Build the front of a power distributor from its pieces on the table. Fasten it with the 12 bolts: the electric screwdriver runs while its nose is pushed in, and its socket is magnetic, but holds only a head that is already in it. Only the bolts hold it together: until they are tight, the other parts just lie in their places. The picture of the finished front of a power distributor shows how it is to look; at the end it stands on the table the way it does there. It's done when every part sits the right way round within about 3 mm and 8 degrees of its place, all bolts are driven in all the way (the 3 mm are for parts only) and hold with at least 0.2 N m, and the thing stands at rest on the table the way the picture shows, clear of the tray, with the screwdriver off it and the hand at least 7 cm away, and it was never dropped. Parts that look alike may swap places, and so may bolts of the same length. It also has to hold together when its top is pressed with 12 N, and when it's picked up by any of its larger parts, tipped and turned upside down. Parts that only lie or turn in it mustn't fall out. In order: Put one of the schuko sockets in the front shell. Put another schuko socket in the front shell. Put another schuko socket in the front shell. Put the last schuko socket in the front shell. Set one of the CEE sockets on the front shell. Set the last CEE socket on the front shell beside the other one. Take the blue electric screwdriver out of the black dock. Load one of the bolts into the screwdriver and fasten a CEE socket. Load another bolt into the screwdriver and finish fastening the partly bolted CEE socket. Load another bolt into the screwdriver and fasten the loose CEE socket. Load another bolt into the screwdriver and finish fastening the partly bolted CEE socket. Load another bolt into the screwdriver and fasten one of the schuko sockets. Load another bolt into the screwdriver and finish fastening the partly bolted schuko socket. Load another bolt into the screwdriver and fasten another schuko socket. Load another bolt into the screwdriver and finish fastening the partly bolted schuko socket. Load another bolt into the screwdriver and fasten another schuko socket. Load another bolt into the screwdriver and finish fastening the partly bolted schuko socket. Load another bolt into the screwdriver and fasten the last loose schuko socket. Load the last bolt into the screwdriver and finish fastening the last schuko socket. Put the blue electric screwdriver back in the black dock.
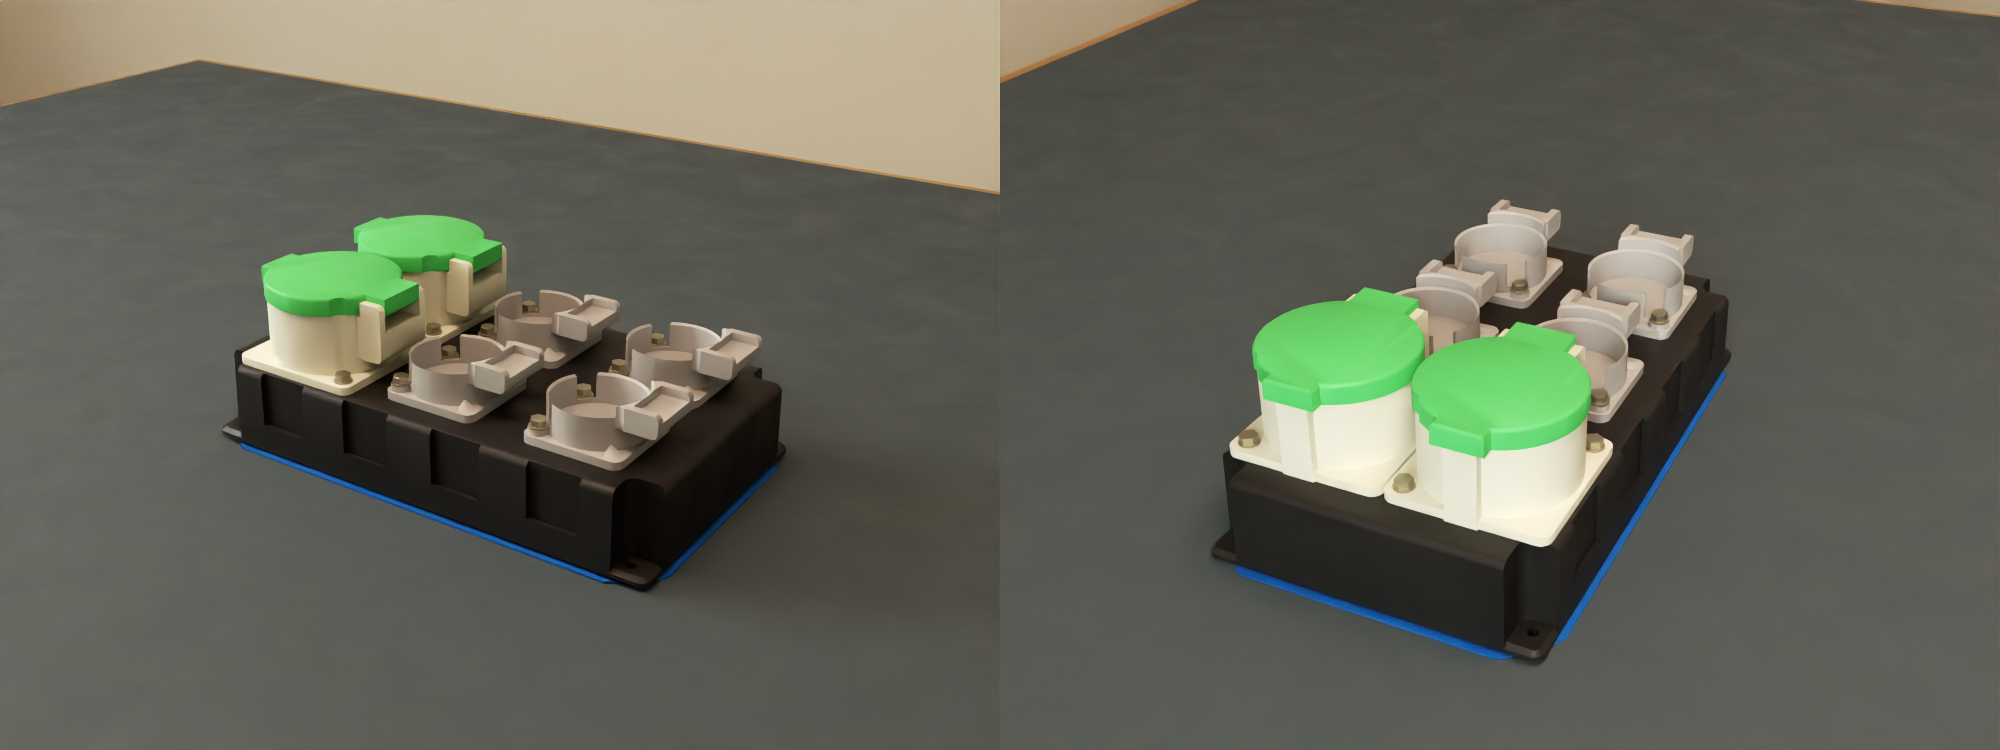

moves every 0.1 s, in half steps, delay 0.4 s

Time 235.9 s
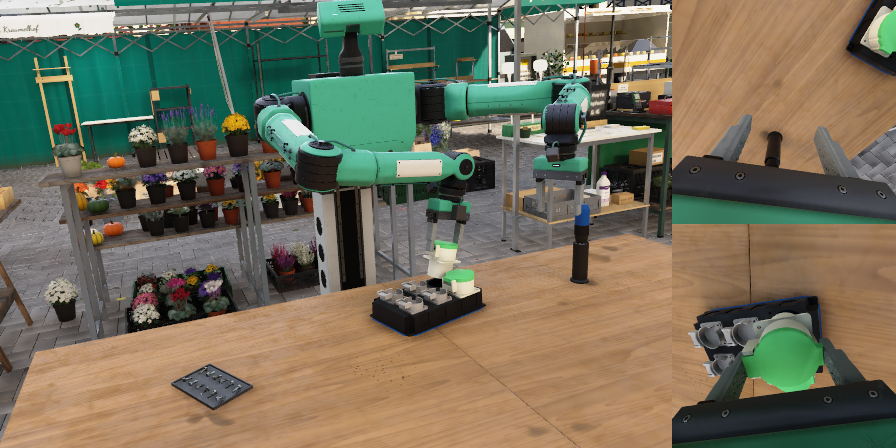C515 R557615593480597486580524556082e483549563 L624590576500600500424501565074e660527662

R502506504
R506502506
R506498506502500499500
R502498504503500494500
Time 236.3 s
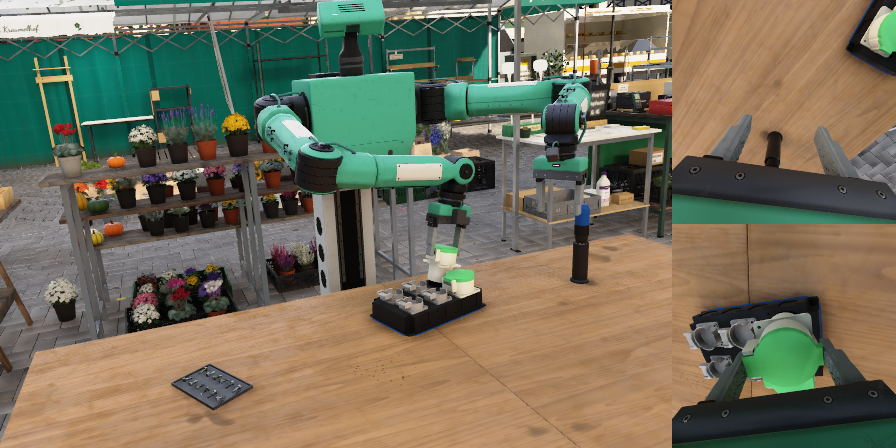C515 R557618592480597487579524556082e483550563 L624590576500600500424501565074e660527662

R498498501507500487500
R496498500509500484500
R496498500512500484500
R497500499510500485500
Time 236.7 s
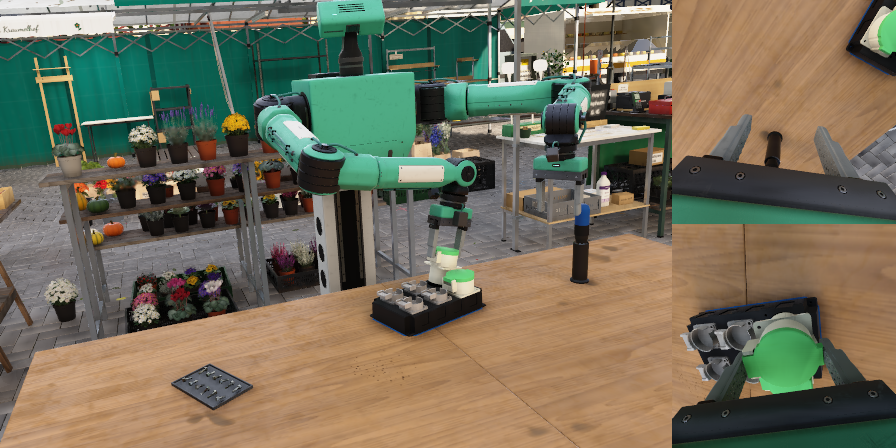C515 R558619593479597486579525556082e485551564 L624590576500600500424501565074e660527662

R497500499510500485500
R497500499509500484500
R496500500509500484500
R496500500507498484500
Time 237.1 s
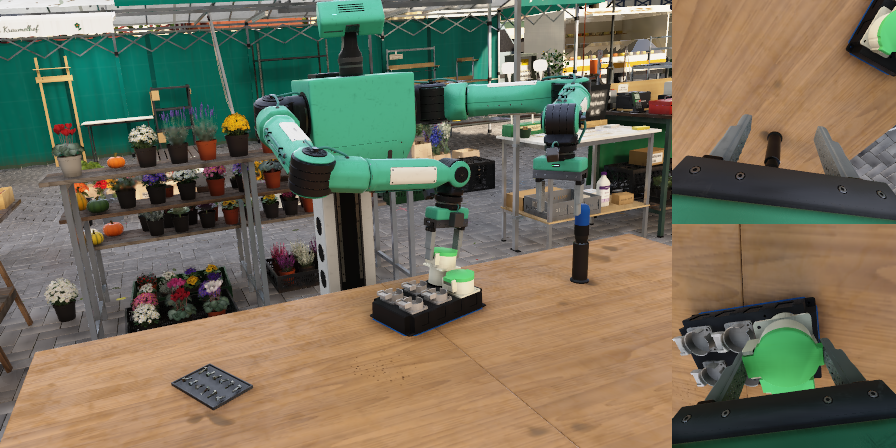C515 R556619592486599491581516557082e479552562 L624590575500600500424501565074e660527662

R497502499507498487500
R497504499
R498506501
R500508500
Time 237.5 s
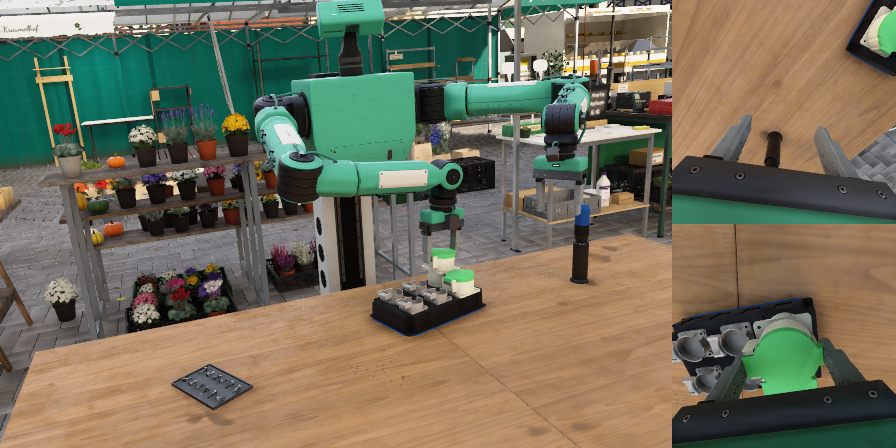C515 R555620591494600497582506557082e472554561 L624590576500600500424501565074e660527662

R500510500501500497500
R500508500
R500508500
R500508500
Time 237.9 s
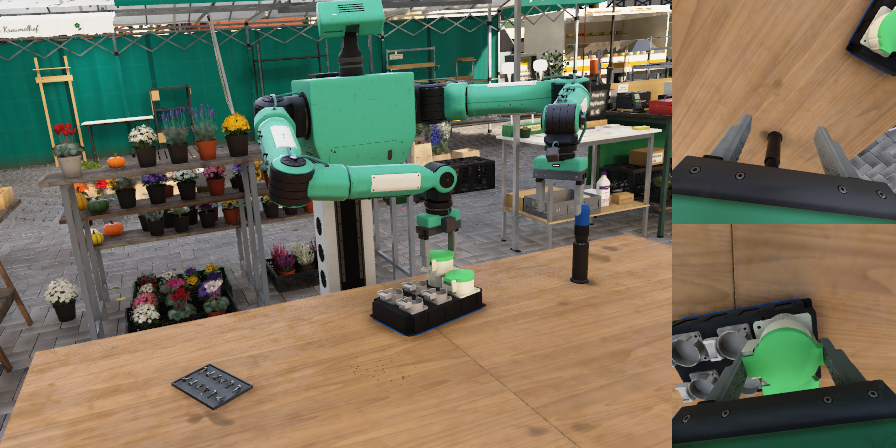C515 R554621591499600500581501558082e468556560 L624590576500600500424501565074e660527662

R500508500
R500508500
R500508500
R500508500
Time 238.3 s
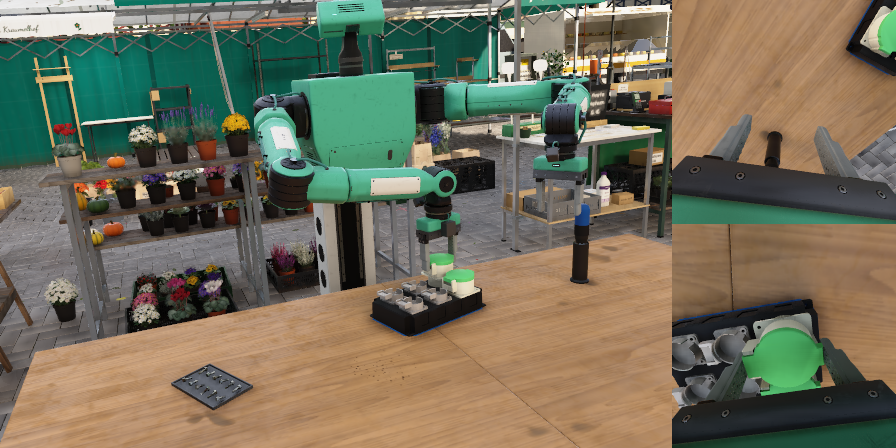C515 R554624591499600501581500558082e467557561 L624590576500600500424501565074e660527662

R498508501
R498508501
R498508501
R500508500
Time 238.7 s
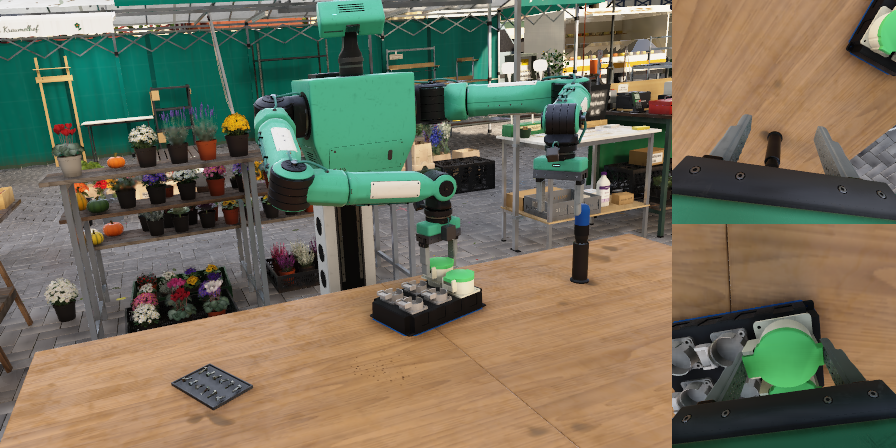C515 R554626591499600501581500558082e467559561 L624590576500600500424501565074e660527662

R500510500
R500510500
R500508500
R500508500
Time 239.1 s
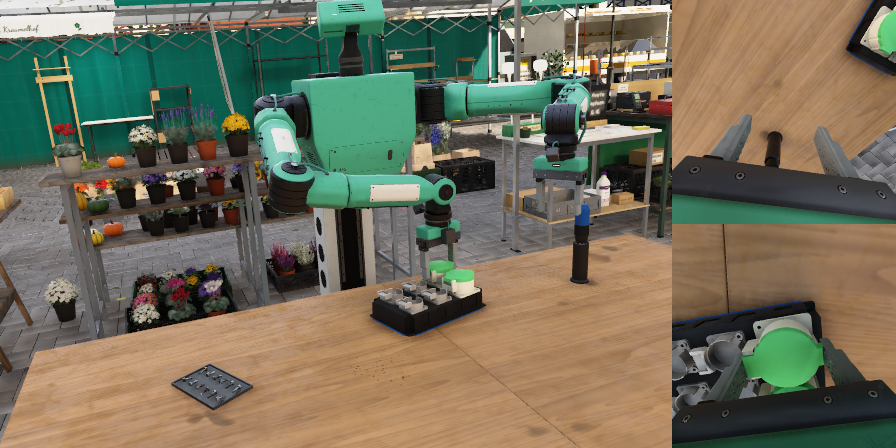C515 R554629591500600500581500558082e467560561 L624590576500600500424501565074e660527662

R500498500
hold
hold
hold
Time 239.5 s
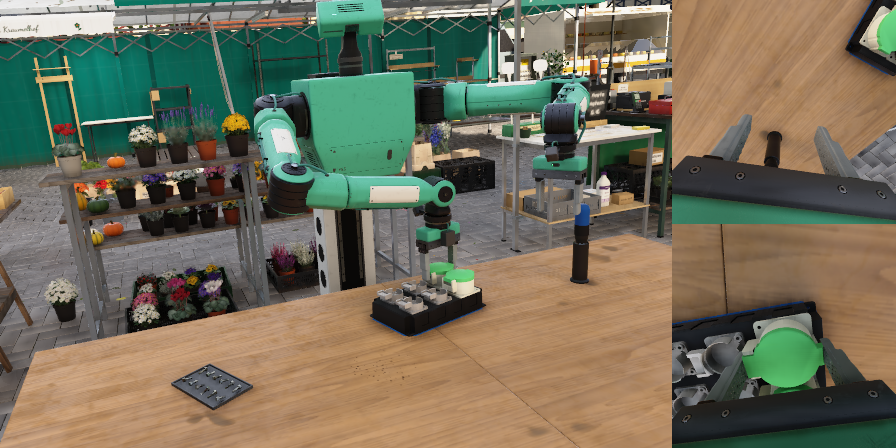C515 R554630591500600500581500558082e467560562 L624590576501600500424501565074e660527662

hold
hold
hold
hold
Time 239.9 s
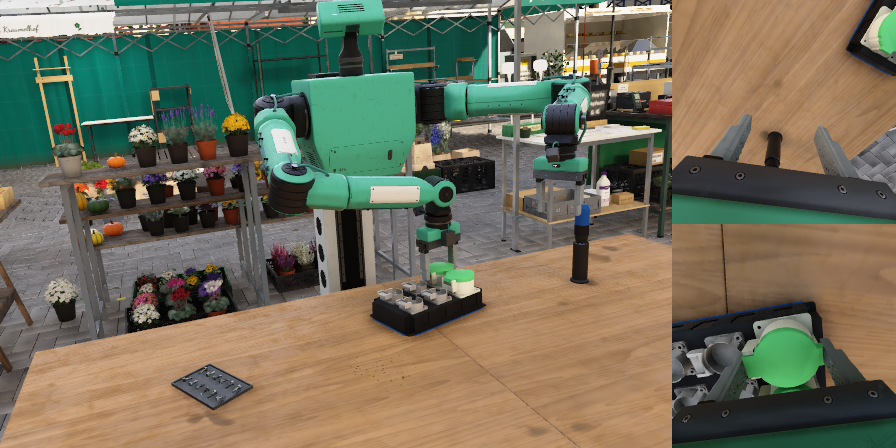C515 R554630591500600501581500558082e467560561 L624590575500600500424501565074e660527662

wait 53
R500500500500500500514
R500500500500500500506
hold
R496486502 L496488502
R496468502 L496478502
R498454501 L496472502
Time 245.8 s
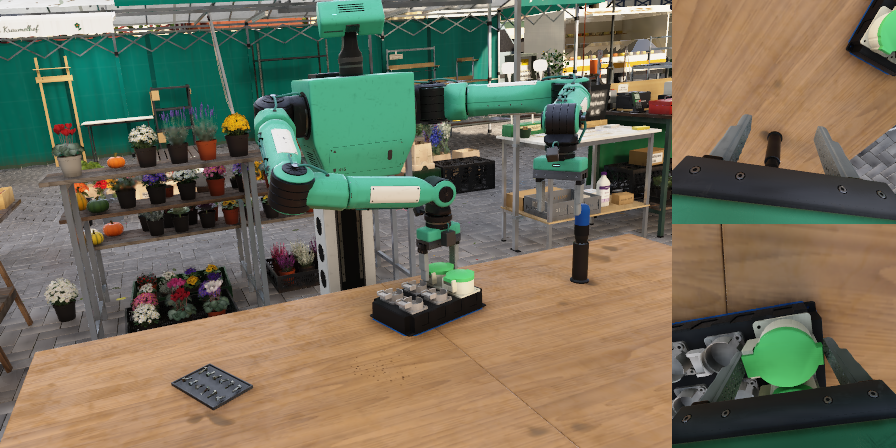C515 R555630591500600500581500558096e467560561 L624590576500600500424501565074e660527662

R498446501 L496474502
R498428501 L498482501
R496410502 L498490501
R496400502
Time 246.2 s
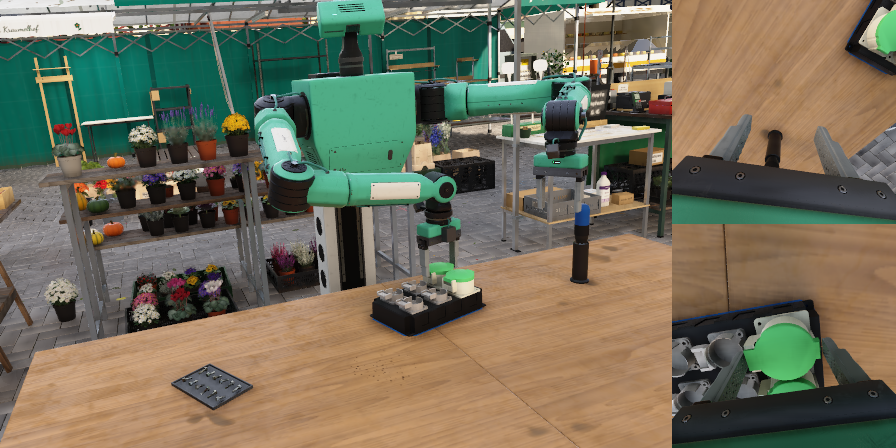C515 R555626591500600500581500558088e467559561 L624587576500600500424501565074e660527662

R496396500
R498398501
R498404501
R498422501
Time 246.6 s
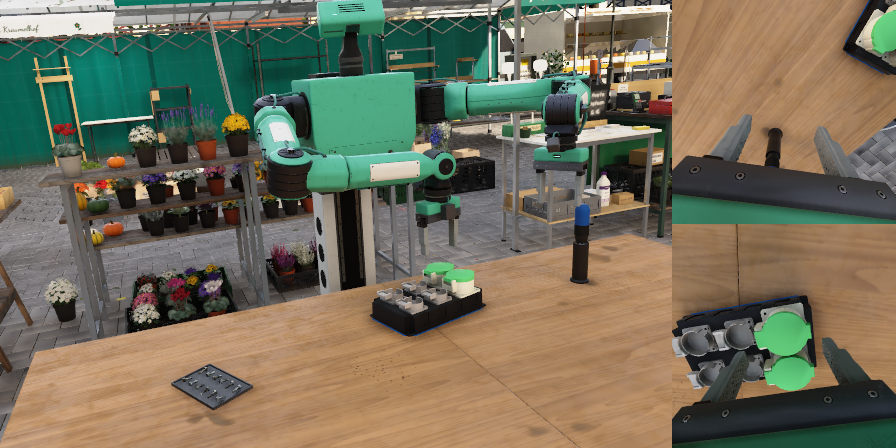C515 R555610591500600500581500558088e467551559 L624584576500600500424501565074e660526662

R498442501
R498468501
R498488501
hold
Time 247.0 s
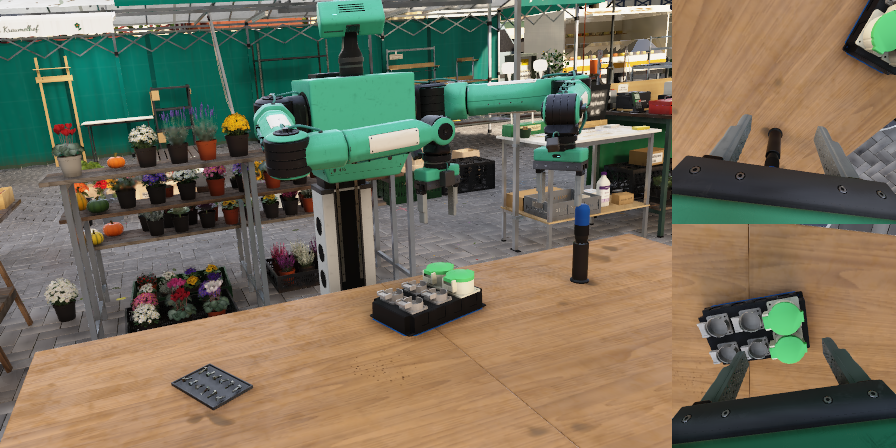C515 R554590591500600500581500558088e468540557 L624584576500600500424501565074e660526662

hold
hold
B500499500
B500491500
B500477500
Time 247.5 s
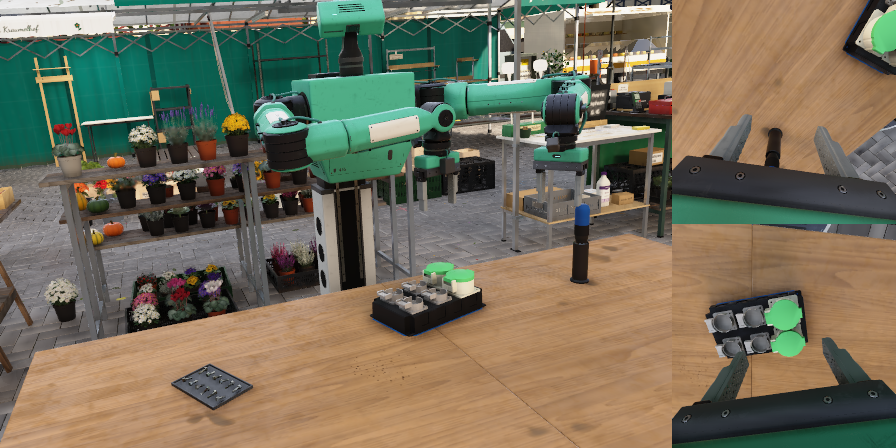C515 R555585590500600500581500558088e468536557 L624584576500600500424501565074e660526662

B500461500
B500450500
B500443499
B500443499
B500449500
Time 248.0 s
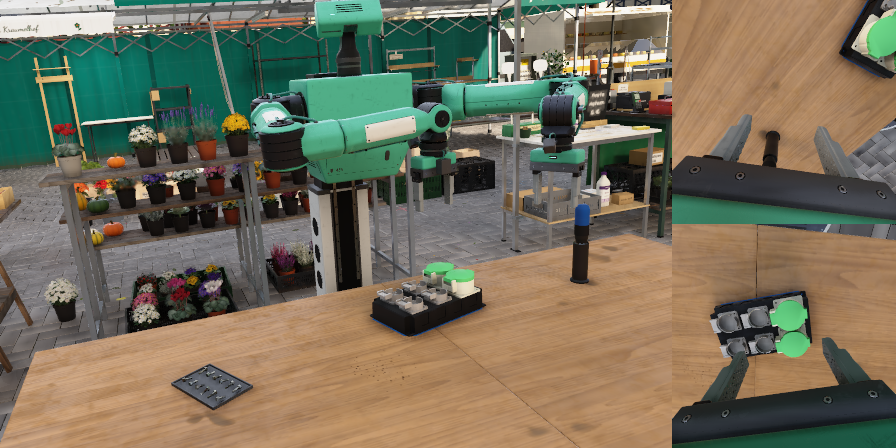C515 R550585589499600500581501558088e464536555 L620585574500600499424500565074e656526660

R505498504500500500500 B500460500
R505498504 B500475500
hold
hold
